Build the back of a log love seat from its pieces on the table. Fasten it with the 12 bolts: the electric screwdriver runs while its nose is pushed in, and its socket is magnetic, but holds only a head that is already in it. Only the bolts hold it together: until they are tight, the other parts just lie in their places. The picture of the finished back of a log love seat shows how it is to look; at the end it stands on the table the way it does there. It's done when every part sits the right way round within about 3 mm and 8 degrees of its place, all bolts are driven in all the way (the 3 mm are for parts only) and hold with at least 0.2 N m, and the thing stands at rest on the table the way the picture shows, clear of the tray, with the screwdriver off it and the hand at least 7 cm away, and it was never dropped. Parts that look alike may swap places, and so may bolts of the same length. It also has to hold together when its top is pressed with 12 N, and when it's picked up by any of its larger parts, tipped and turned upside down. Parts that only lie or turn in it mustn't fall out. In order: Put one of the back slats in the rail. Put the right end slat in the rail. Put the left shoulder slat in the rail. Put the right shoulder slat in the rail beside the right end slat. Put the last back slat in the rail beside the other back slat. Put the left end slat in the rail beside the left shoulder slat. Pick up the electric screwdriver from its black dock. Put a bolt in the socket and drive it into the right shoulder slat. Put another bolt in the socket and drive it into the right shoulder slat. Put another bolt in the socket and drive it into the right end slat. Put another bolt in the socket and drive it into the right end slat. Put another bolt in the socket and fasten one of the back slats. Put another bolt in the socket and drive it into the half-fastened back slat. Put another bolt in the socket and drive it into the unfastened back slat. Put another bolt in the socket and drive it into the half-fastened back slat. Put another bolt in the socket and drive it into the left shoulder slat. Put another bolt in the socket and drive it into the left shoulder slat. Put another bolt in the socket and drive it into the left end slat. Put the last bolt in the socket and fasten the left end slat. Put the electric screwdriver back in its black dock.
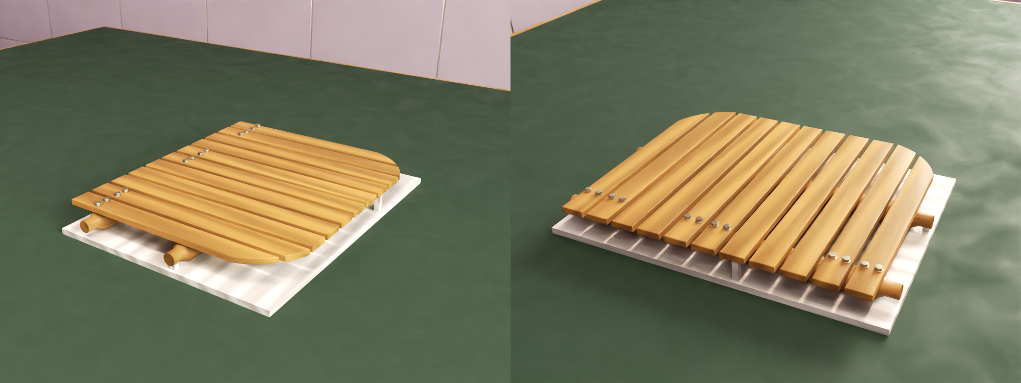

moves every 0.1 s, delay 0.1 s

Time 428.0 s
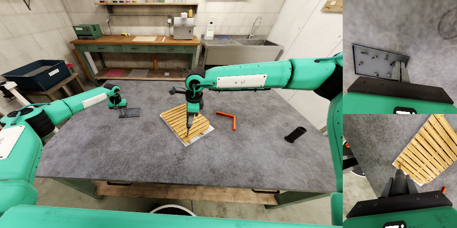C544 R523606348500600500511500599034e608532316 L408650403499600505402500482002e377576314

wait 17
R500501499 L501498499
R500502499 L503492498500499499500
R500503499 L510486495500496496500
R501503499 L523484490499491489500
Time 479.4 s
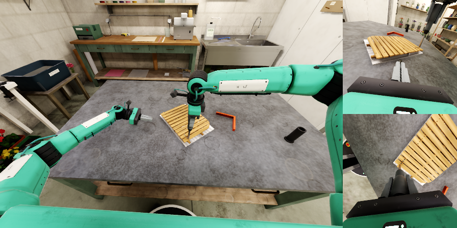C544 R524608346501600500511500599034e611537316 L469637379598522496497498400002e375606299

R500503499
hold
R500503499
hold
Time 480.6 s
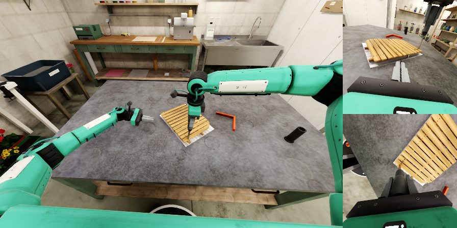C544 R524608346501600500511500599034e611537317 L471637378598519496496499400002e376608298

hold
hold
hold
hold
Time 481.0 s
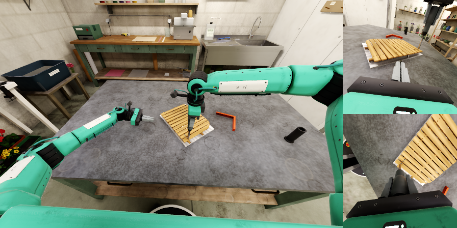C544 R524608346501600500511500599034e611537316 L471637378598519496496499400002e376608298

R500503499
R500504499
hold
hold
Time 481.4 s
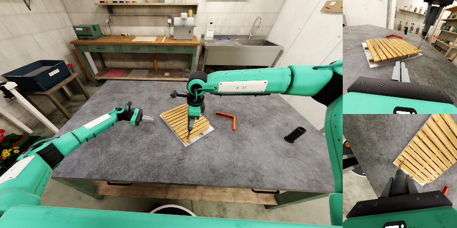C544 R524608346501600500511500599034e611537317 L471637378598519496496499400002e376608298

hold
hold
hold
hold
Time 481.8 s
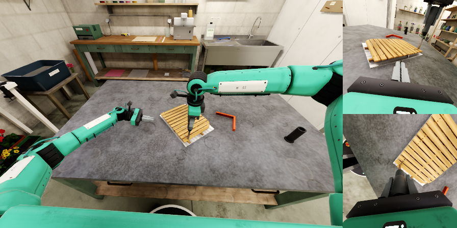C544 R524608346501600500511500599034e611537317 L471637378598519496496499400002e376608298

hold
hold
hold
hold
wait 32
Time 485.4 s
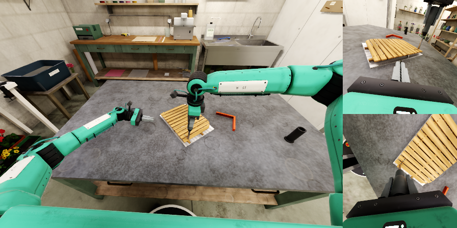C544 R524608346501600500511500599034e611537317 L471637378598519496496499400002e376608298

hold
hold
hold
hold
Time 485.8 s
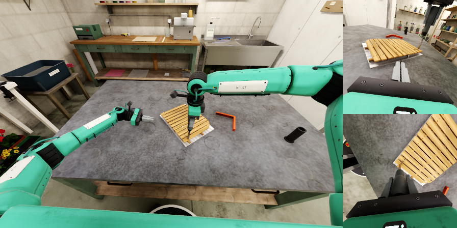C544 R524608346501600500511500599034e611537317 L471637378598519496496499400002e376608298

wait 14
R500500499
R499498500
R497498503497500499500
R494500507494500497500
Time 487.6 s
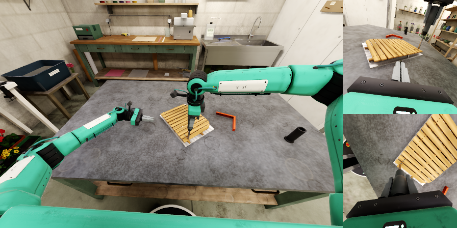C544 R524608346501600500511500599034e610537317 L471637378598519496496499400002e376608298

R492502511492500495500e474501513
R490502513490500494500
R490503514489500493500
R490505514489500493500
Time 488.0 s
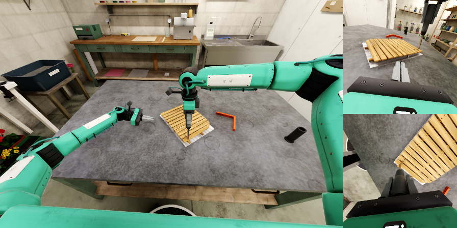C544 R521608350509599487512512599034e600536321 L471637378598519496496499400002e376608298

R490506514489500494500 L501499499
R491505512491500494500
R493505509493500496500
R496503505496500498500
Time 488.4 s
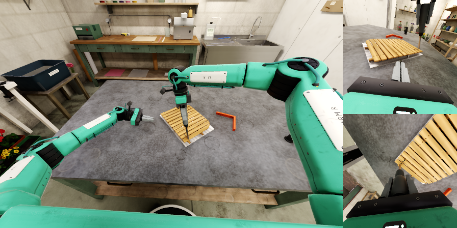C544 R517609356521593470514527595034e585540327 L471637378598519496496499400002e376608298

R498499502498500500500
R500494500
R500484499
R498474499500498502500
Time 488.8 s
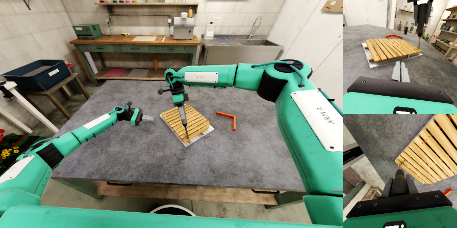C544 R516609358524591466514531594034e581541328 L471637378598519496496499400002e376608298

R490466503500490505500
R481465509500481509500
R474472514501473512500
R470481516501469514500e477498503
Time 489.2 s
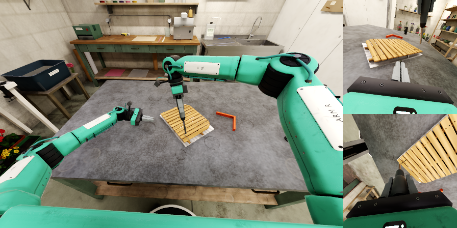C544 R511597360521593469499532595034e578537327 L471636378598519496496499400002e376608298

R469488515501466515500
R469492515503464514500
R470494515504462513500
R469493516504462512500
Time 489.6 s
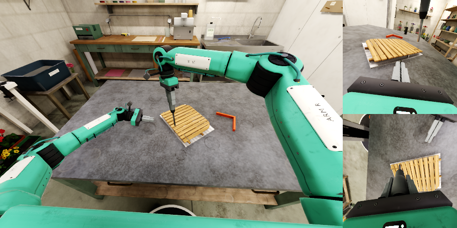C544 R498592367514597480448524582034e570537328 L471637378598519496496499400002e377608298

R469493515504463511500
R468494515505463510500
R468495516506465508500
R467497516506468506500
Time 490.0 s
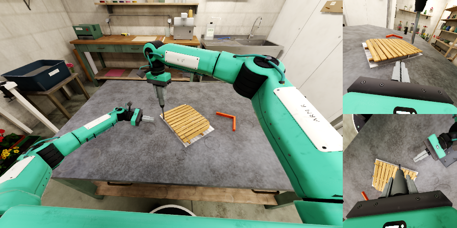C544 R484590374506599491410509543034e561539329 L471637378598519496496499400002e377608298

R470500514506475505500
R476504511504483503500
R488508506502491502500
R496509501501497501500
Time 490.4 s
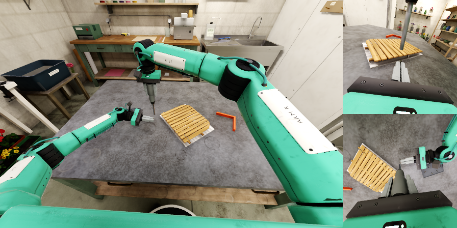C544 R472590380501600500400501507034e549541328 L471637378598519496496499400002e377608298

R501505499
hold
R501498499
hold
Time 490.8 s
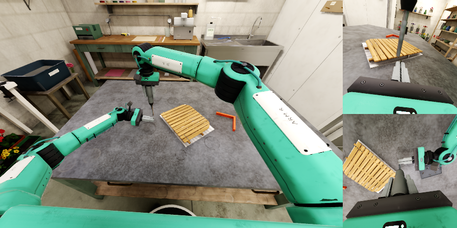C544 R470593381500600500400500504034e548543328 L471637378598519496496499400002e377608298

hold
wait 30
L501498500
L500496502
L500494504
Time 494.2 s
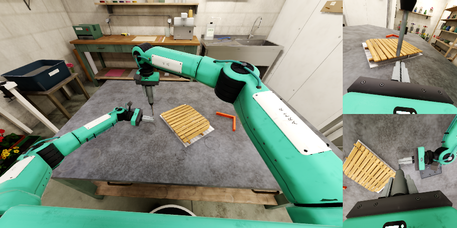C544 R470593381500600500400500504034e548543328 L471637378598519496496499400002e377608298

L500492505
L500492505501500501500
L500493503
L500494500
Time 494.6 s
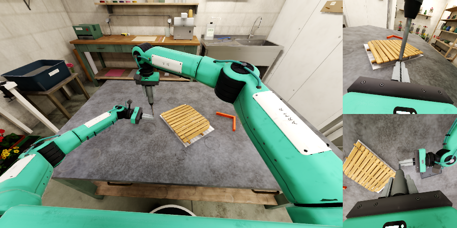C544 R470593381500600500400500504034e548543328 L471635380598519496496500400002e377607299

L500495499
L500496499
L501497500
R501498498500506500500
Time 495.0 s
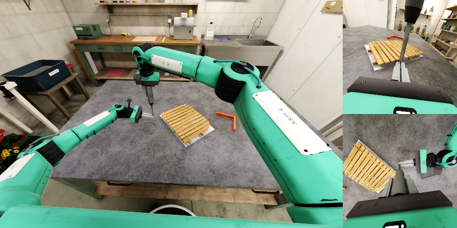C544 R470593381500600500400500504034e548543328 L470633381598520496496500400002e377606300

R501499498500523500500 L501498499
R500499497500540500500 L500498498
R500499497500550500500 L501498497
R501499498500554500500 L502498497500500499500
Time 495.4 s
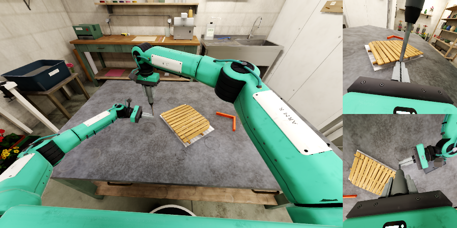C544 R470593381500600501406500534034e548542328 L470633381598520496496500400002e377606299

R501499498500554501500e496496498 L502498499
R501498499500554501500 L501498500e502499504
R500498498500554501500 L500497500
R500498498500554501500 L499497500
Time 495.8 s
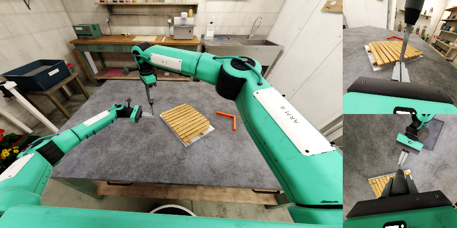C544 R470593381501600500459500591034e547539327 L471632381598519496496500400002e377606300

R500500498500555500500 L500499498
R501499499500544500500 L502498498
R501499499500507500500
R502499499501479501500
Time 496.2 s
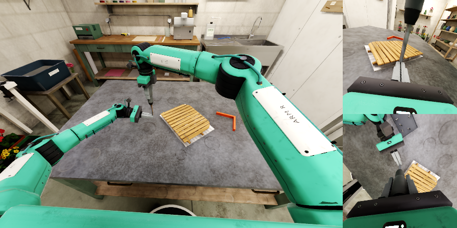C544 R470593381500600500531500595034e546538327 L470632381598519496496500400002e377605300

R501499499501480501500
R501499499
hold
hold
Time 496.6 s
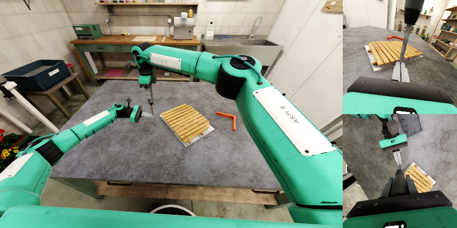C544 R470593381500600500511500599034e547539327 L470632381598519496496500400001e377605300

hold
hold
hold
hold
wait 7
